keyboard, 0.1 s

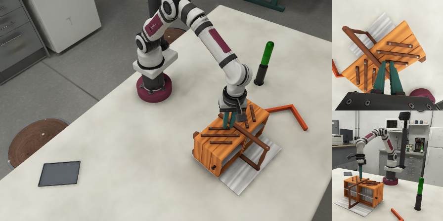R 172 740 525, 2 100 3, -100 2 1, 10. Camera 921, -5 78 63, 100 6 0

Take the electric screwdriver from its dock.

> d4 r10 w2 l1 z40
